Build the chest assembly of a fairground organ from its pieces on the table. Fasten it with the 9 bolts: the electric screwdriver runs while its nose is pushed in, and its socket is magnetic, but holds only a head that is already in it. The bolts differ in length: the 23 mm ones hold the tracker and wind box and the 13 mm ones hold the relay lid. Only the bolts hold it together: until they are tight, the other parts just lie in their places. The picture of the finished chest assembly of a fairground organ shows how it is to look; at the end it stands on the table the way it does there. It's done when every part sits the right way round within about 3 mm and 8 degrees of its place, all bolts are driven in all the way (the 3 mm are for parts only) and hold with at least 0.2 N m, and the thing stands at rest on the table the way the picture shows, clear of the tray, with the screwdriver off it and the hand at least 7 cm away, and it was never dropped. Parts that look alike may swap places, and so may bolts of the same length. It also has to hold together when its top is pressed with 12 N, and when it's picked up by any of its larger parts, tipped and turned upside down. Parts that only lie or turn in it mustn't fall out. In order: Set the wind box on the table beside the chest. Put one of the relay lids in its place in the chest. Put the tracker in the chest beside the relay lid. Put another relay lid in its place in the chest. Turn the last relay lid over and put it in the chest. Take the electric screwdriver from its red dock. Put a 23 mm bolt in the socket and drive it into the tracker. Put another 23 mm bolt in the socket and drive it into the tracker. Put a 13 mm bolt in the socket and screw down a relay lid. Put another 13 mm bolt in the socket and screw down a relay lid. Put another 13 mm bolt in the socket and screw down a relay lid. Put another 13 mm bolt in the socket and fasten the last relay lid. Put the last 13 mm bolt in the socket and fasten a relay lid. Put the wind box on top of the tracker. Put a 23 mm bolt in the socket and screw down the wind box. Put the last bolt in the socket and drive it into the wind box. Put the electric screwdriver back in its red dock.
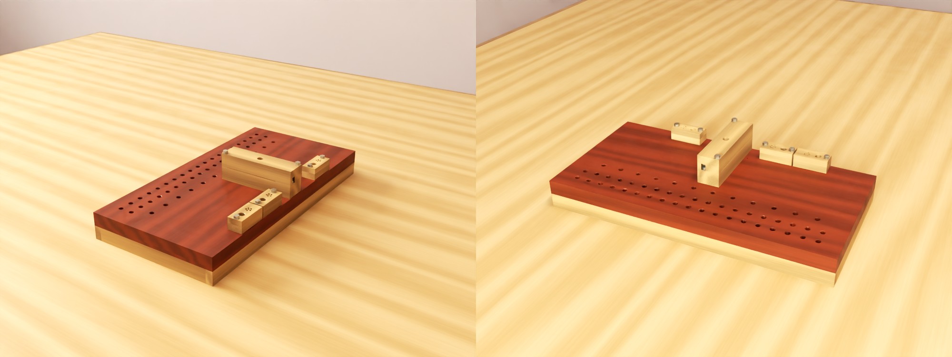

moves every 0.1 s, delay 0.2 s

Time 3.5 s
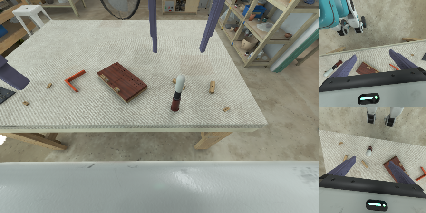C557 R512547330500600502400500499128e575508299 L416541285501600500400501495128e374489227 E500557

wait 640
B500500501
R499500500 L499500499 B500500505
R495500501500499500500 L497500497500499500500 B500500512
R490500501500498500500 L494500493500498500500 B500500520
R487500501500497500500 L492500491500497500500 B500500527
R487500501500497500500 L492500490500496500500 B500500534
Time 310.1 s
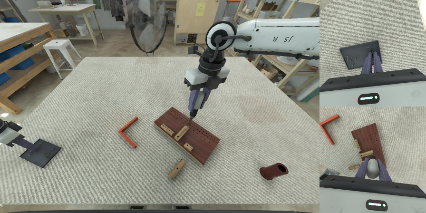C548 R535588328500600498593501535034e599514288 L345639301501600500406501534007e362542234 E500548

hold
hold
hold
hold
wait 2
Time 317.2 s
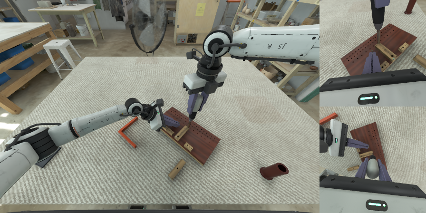C547 R535592327501600498593500536034e599515289 L525627332573567514521498402002e410578282 E500548

hold
hold
hold
hold
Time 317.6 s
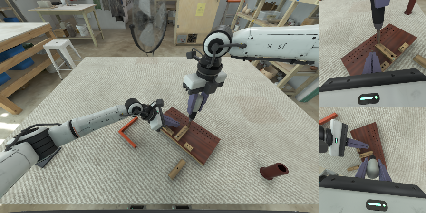C547 R535592327501600499593500536034e599516289 L525627332573567514521498402002e410578282 E500548

hold
hold
hold
hold
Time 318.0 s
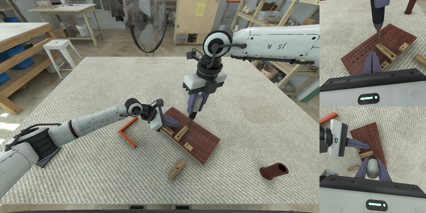C547 R535592327501600499593500536034e599515289 L525627332573567514521498402002e410578282 E500548

R501501500
R501499501
R501497501
R500495501
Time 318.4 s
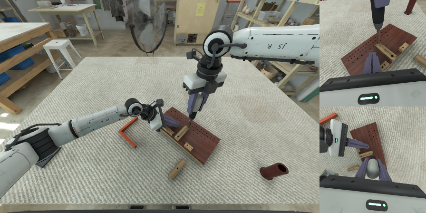C547 R535592327501600499593500536034e599515289 L525627332573567514521498402002e410578282 E500548

R500494500
hold
hold
hold
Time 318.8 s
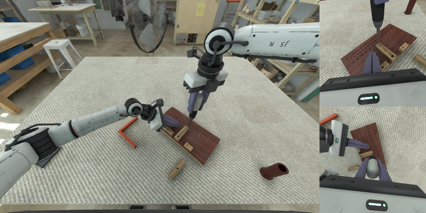C547 R535590328500600498593500536034e599515288 L525627332573567514521498402002e410578282 E500548

hold
hold
hold
hold
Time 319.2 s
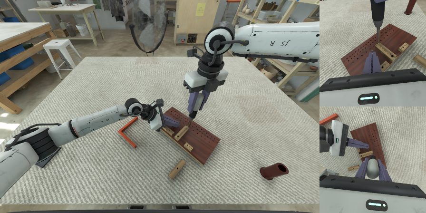C547 R535590327501600498593500536034e599515288 L525627332573567514521498402002e410578282 E500548

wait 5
R499499500
R499500500
R499501500
R500502500
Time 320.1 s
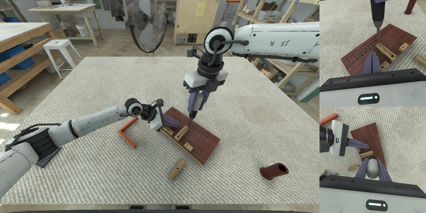C547 R535590327501600498593500536034e599515288 L525627332573567514521498402002e410578282 E500548

R500502500
R500502500
hold
hold
